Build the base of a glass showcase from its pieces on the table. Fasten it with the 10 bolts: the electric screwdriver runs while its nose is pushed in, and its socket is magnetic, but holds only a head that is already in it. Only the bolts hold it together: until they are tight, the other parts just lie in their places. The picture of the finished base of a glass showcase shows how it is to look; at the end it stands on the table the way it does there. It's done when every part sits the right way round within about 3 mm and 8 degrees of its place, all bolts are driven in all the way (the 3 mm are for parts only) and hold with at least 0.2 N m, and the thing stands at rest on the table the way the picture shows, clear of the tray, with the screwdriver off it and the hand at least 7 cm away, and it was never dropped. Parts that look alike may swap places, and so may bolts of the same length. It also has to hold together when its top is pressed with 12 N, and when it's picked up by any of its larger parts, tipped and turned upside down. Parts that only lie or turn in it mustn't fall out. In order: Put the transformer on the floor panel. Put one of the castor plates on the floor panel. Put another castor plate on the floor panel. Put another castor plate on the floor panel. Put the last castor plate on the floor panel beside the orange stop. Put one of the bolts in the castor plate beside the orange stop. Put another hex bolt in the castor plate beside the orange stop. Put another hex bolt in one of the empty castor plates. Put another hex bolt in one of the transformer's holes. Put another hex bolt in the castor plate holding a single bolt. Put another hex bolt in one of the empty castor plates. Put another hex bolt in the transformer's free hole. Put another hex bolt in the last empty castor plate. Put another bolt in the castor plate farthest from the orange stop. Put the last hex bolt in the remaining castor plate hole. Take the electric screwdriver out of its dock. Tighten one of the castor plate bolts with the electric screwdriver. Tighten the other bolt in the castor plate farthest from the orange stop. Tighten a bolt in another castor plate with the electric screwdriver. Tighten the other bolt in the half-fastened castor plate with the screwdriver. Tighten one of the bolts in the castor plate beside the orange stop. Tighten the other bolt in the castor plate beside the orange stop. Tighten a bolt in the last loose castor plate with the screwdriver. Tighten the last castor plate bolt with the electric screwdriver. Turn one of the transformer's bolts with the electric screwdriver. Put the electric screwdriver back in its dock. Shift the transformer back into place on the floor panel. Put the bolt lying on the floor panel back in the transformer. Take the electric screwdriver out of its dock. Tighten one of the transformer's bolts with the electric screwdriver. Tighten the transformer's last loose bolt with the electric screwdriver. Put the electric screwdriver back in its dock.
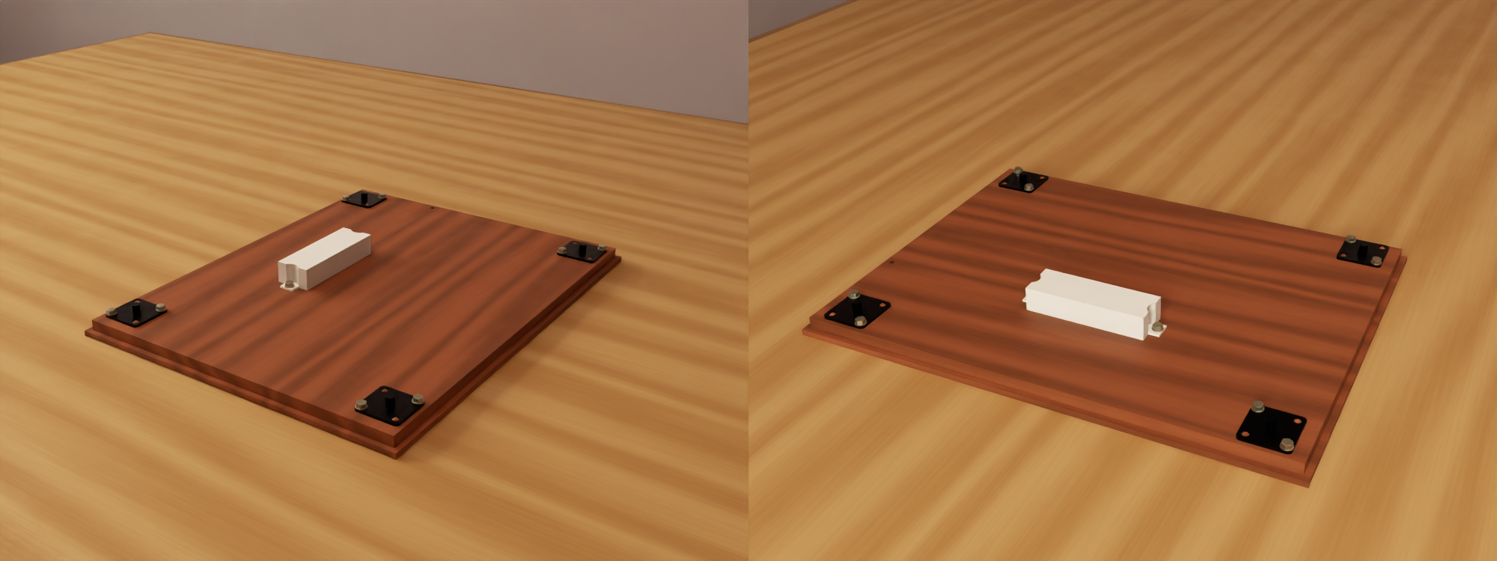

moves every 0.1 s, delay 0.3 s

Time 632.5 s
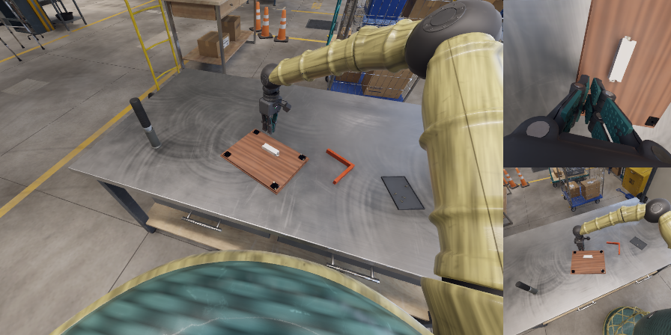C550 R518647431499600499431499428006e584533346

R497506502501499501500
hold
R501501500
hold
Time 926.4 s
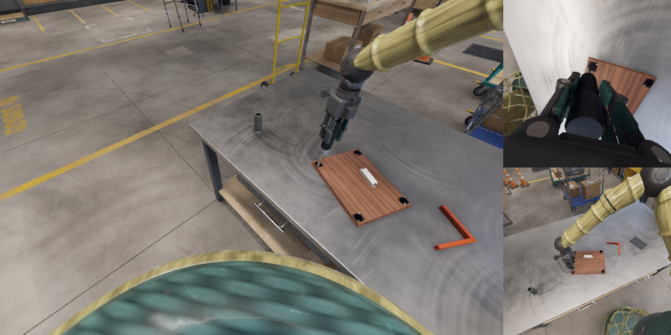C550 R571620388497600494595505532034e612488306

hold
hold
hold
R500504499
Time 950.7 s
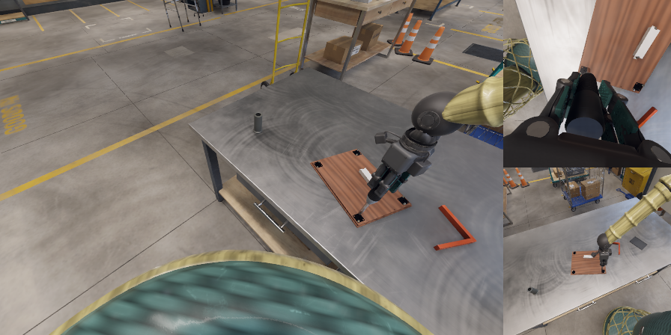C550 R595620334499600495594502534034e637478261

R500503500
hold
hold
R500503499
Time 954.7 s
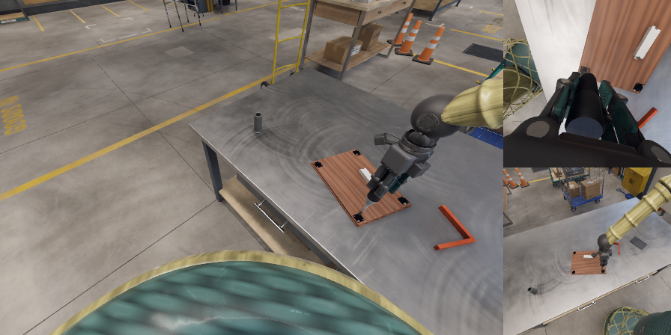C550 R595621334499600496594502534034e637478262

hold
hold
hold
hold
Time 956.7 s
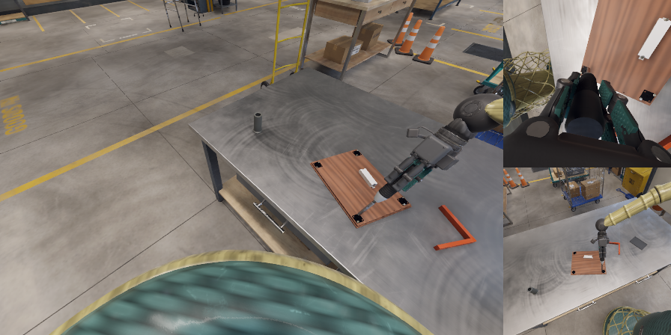C550 R611624339460590481585544529034e666509252

R497486498501500499500
R490486494502500495500
R481488490503500489500
R470488485506499483500
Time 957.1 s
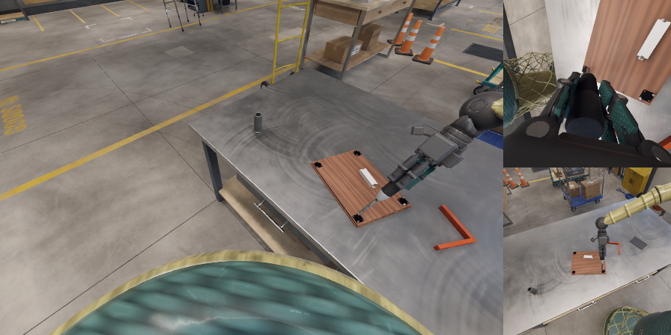C550 R612621340459589481584545529034e668511251

R462489481507498480500e462450502
R463491480507499480500e465460504
R469494483506499483500
R481497489504499490500e470472509
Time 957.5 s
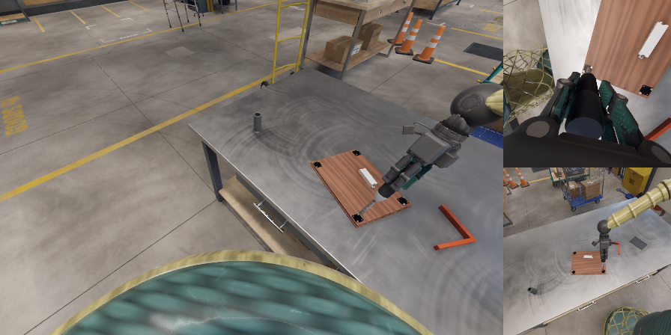C550 R602617335477596488591526532034e659498249

R489498495502500495500
hold
R499499499
hold
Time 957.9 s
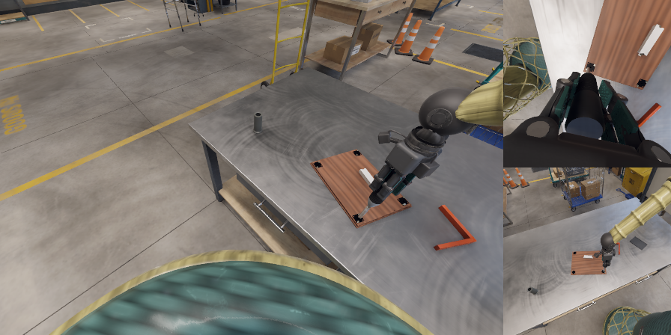C550 R592615328498600495594503534034e644481253

hold
R499498500
hold
hold
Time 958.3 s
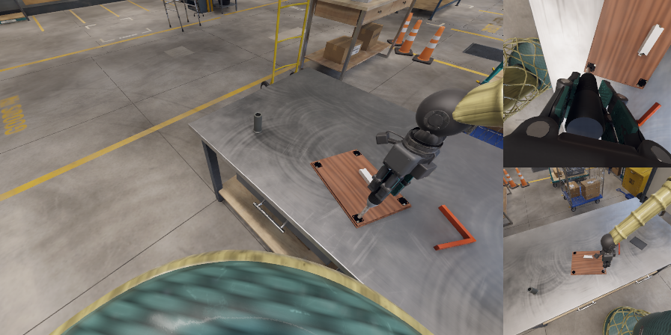C550 R591615328499600496594502534034e642480253

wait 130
R500498499
R500498497
R500499495
R500500496
R500501497
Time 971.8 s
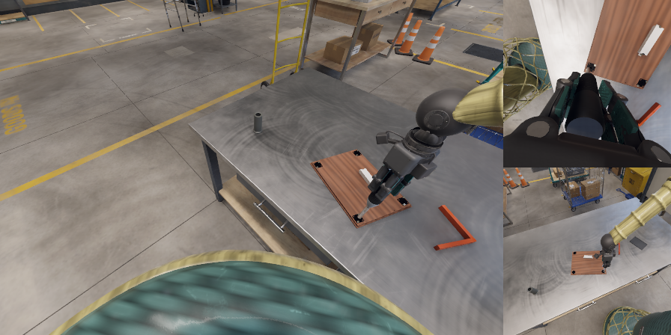C550 R591615328499600495594502534034e642480253

R499502499
R499502500
R499503500
R499503500
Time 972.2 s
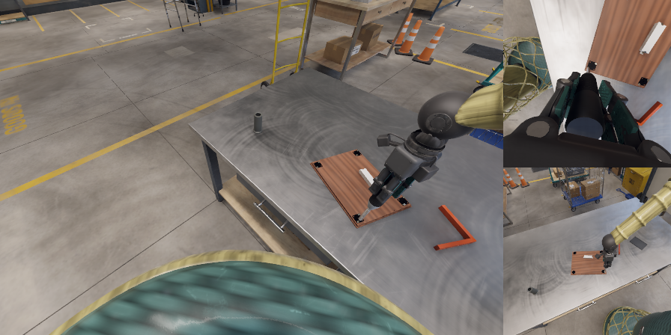C550 R592616326499600495594502534034e642480252

R499502500
R499501500
R500501500
R500501500
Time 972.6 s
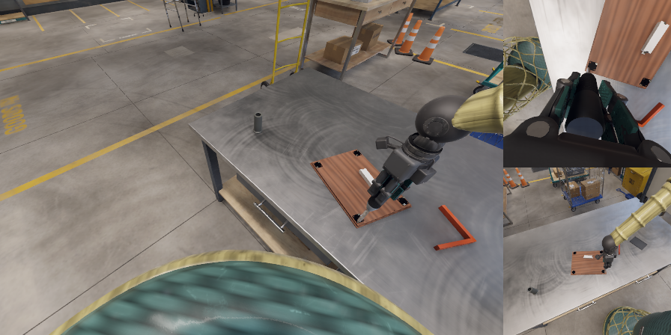C550 R591617326499600495594503534034e642480254

hold
R499500499
hold
R499499499
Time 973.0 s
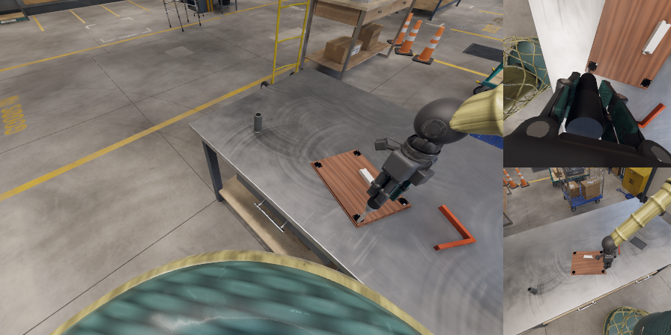C550 R591619326499600495594503534034e642480255

R500500500e502503500
hold
R500501499
R499502499
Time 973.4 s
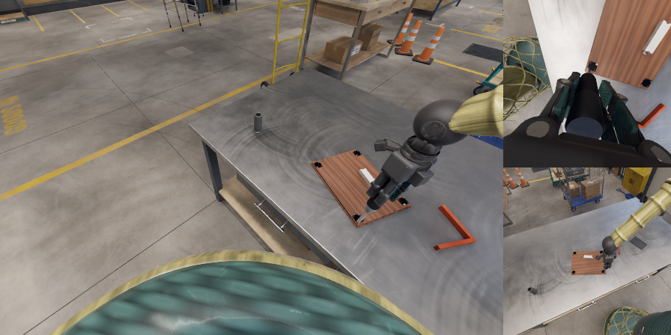C550 R591619326499600496594502534034e641480255

R499503500
R500503500
R500503500
R500504499
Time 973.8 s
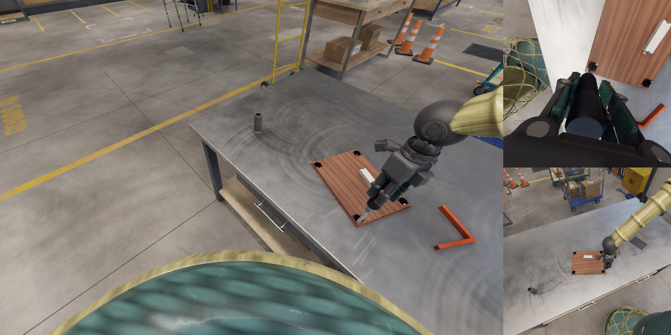C550 R591619326499600496594502534034e642481255

hold
R499503500
hold
R500503499
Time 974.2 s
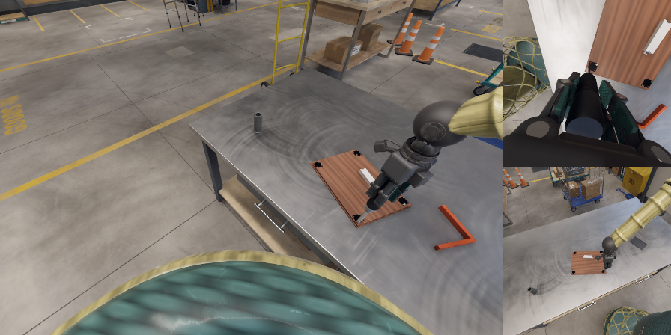C550 R591620326499600496594502534034e642481256

R500503499
hold
R499503500
hold
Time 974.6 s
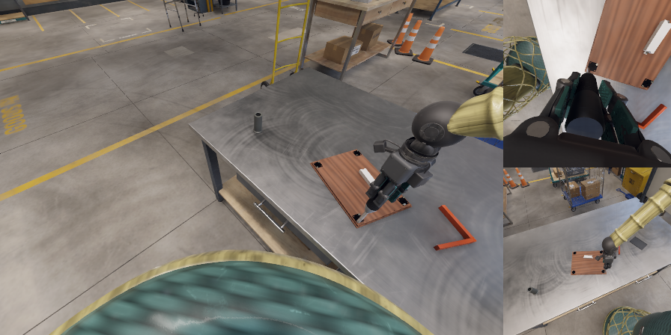C550 R591620326499600496594502534034e642481256

R500504500
hold
hold
R499503499
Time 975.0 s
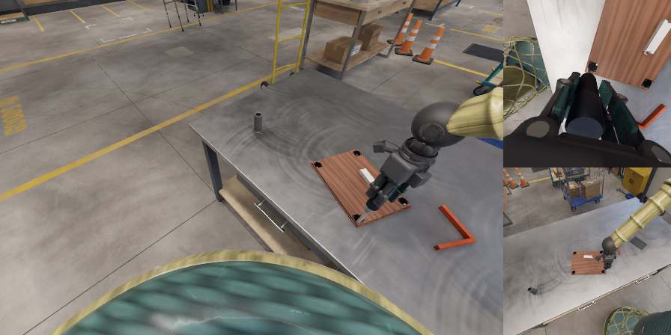C550 R591620326499600496594502534034e641480256

hold
R499503500
R500504500
hold
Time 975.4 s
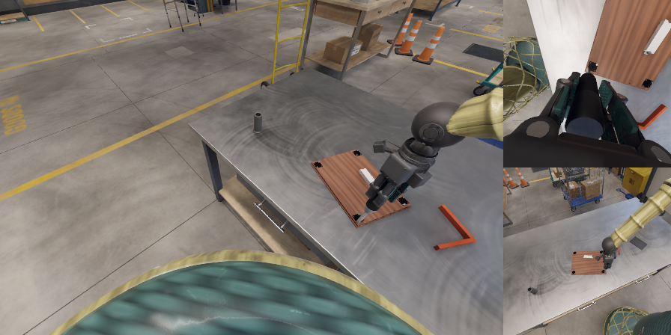C550 R591620326499600496594502534034e641480256

hold
hold
hold
hold
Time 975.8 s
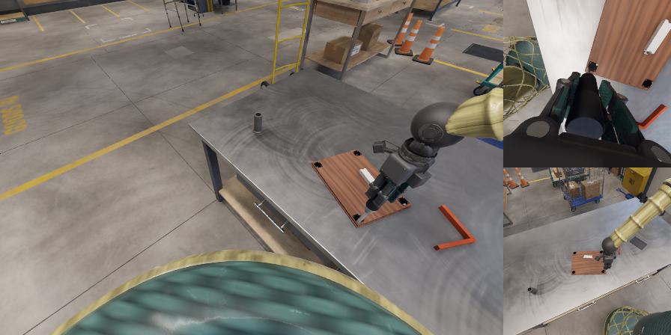C550 R591621326499600495594502534034e641480257

R500504500
hold
hold
R500504499
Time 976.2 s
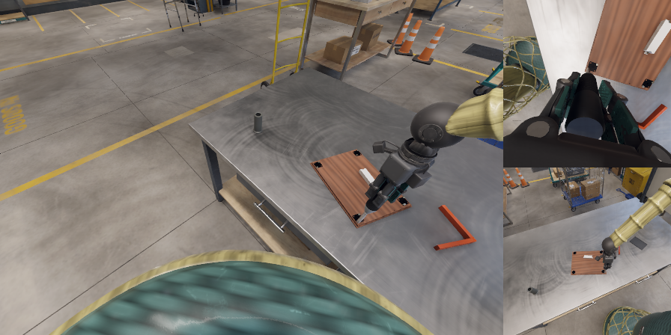C550 R591621326499600496594502534034e641480257

hold
hold
hold
hold
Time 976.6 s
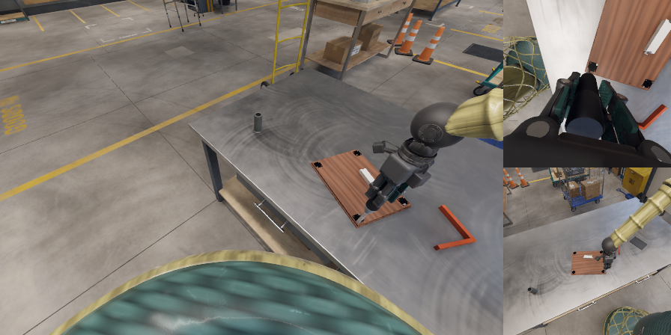C550 R591621326499600495594502534034e641481257

hold
hold
hold
R500505500
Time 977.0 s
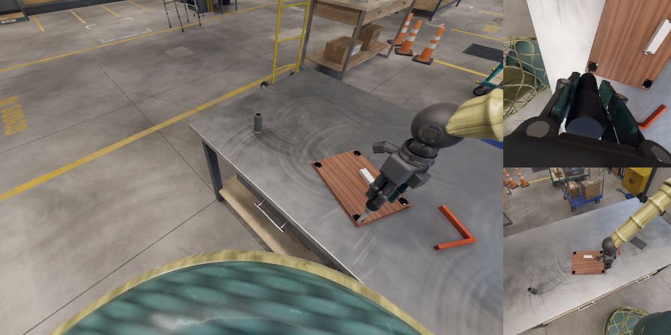C550 R591621326499600496594502534034e641481257

hold
hold
hold
hold
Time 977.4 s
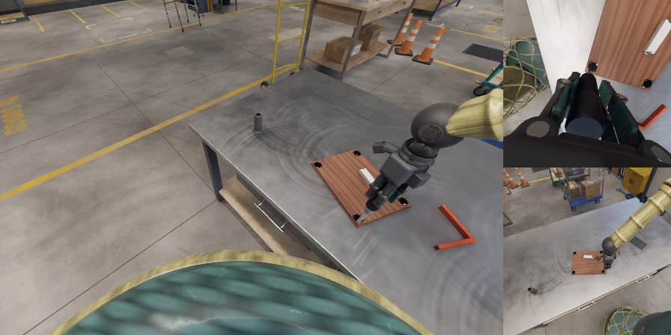C550 R591621326499600496594502534034e641481257

hold
hold
hold
hold
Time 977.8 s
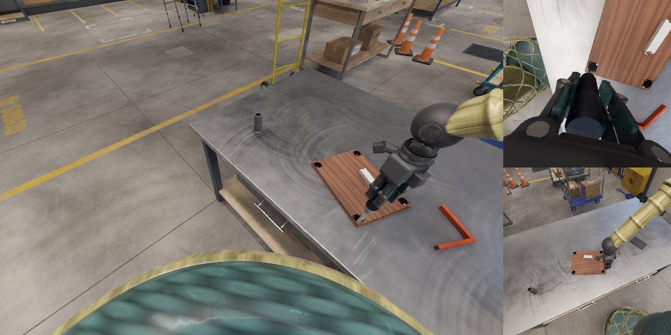C550 R591621326499600495594502534034e641481257

hold
hold
hold
hold
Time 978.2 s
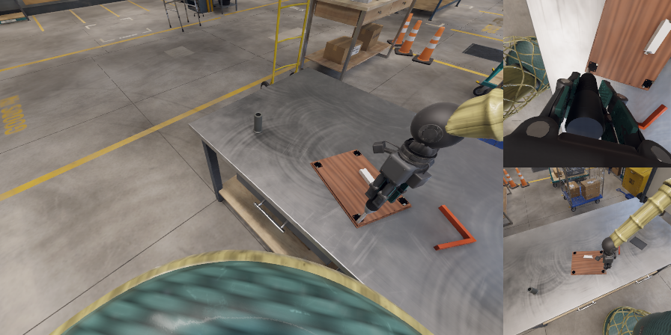C550 R591621326499600495594502534034e641481257

hold
hold
hold
hold
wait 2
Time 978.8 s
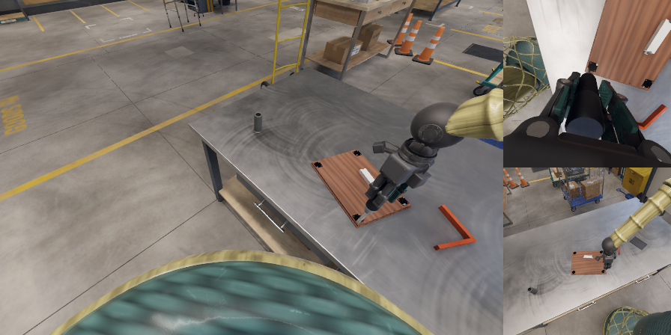C550 R591621326499600495594502534034e641481257

hold
hold
hold
hold
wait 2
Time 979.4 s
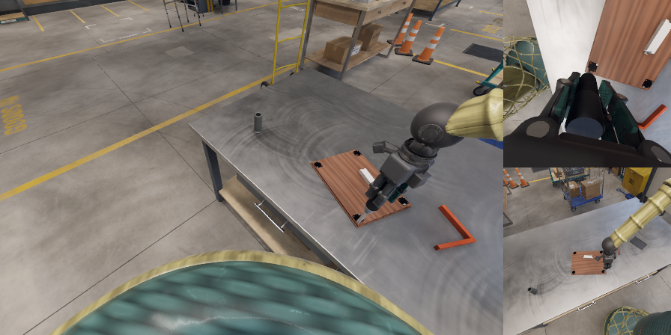C550 R591621326499600495594502534034e641481257

hold
hold
hold
hold
hold
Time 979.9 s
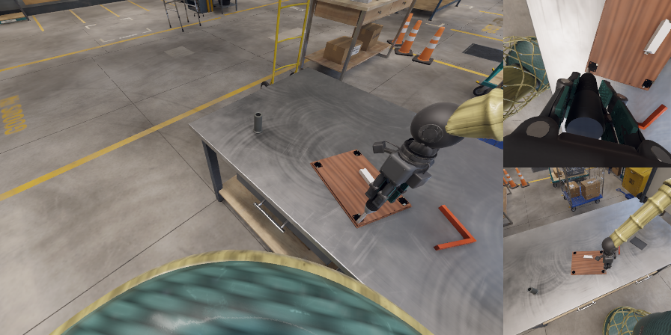C550 R591621326499600495594502534034e641481257

hold
hold
hold
hold
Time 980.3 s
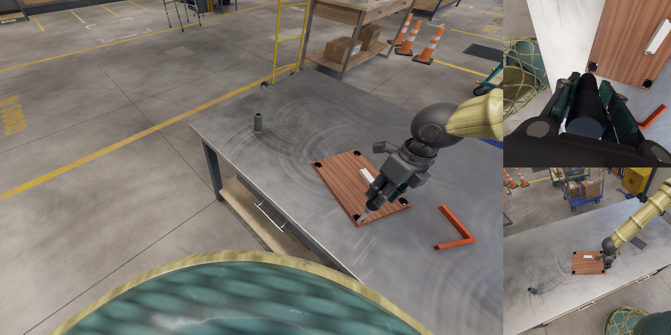C550 R591621326499600495594502534034e641481257

hold
hold
hold
hold
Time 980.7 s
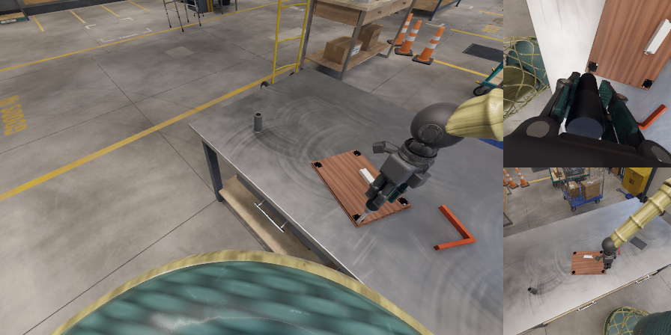C550 R591621326499600495594502534034e641481257

hold
hold
hold
hold
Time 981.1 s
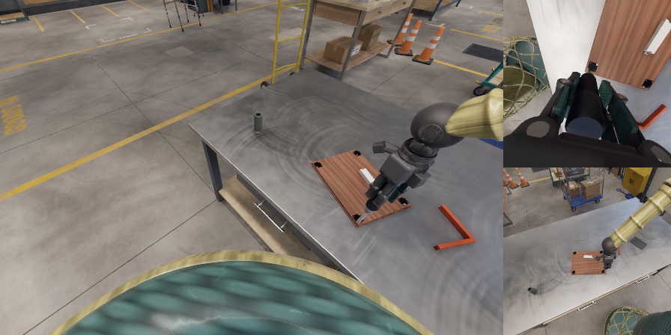C550 R591621326499600495594502534034e641481257

hold
hold
R500504499
R500502499
R502500500499500501500
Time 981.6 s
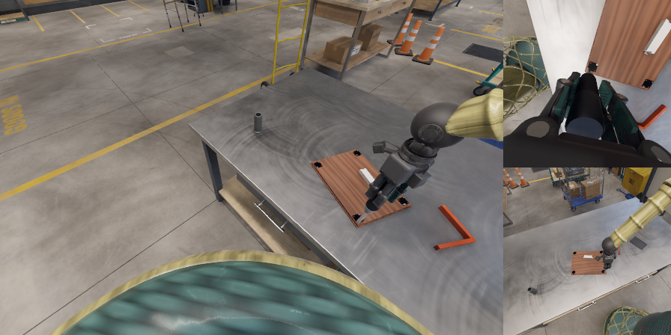C550 R591621326499600495594502534034e641481257

R505498501498500503500
R511499503497500507500
R516501505496500511500e538535484
R519502506496501513500
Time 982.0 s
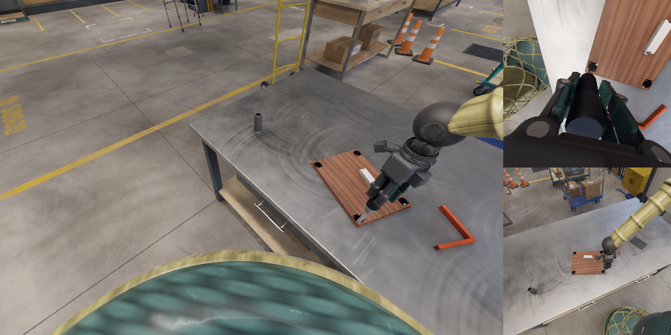C550 R592620326498600495594504534034e642481256

R520503506495501514500
R520504507495501513500
R519505507496501513500
R517506506496501512500e524537492
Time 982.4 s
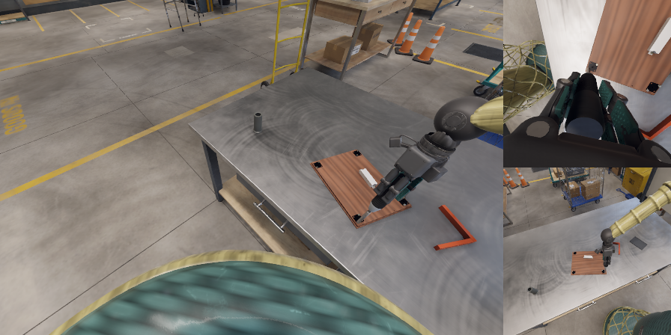C550 R599620329481597488592522533034e656494249

R515505505497501510500
R509502503499500506500
R503497502500500502500
R499490501
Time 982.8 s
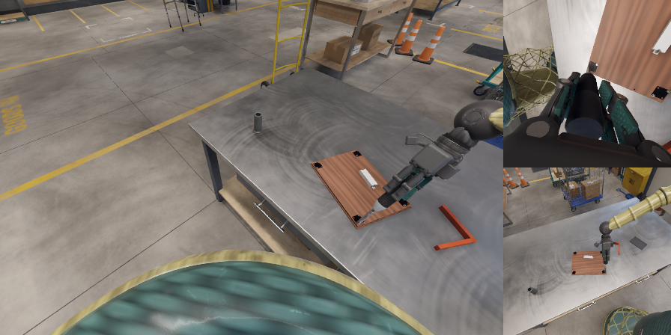C550 R607623331462590481586542530034e668511245

R498484500
R499482500
R500483501
R503487503500500499500
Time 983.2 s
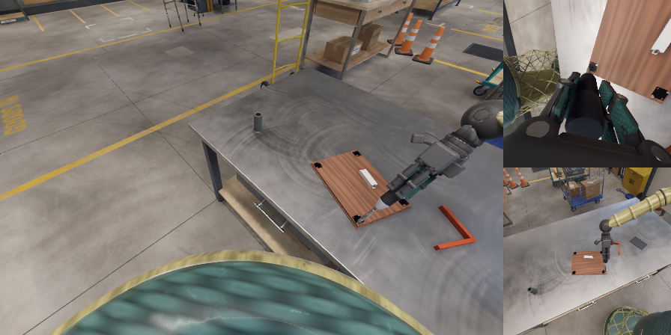C550 R609621332458589481584546529034e671515244

R508491505501500497500
R515493509502500494500e497494500
R521493513503500492500
R526493517504499490500
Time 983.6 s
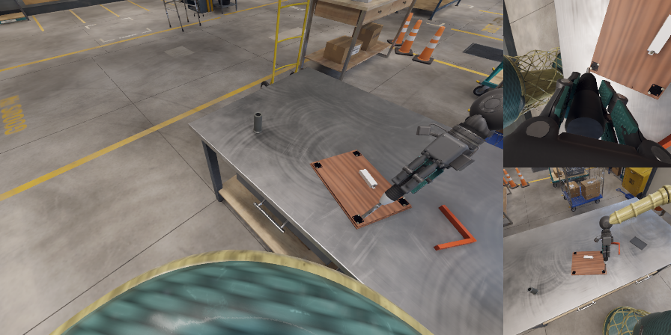C550 R610615333460589481585544529034e670512242

R529493519504499489500
R530493520504500488500
R530495520505500487500
R530498519505499487500e489487510
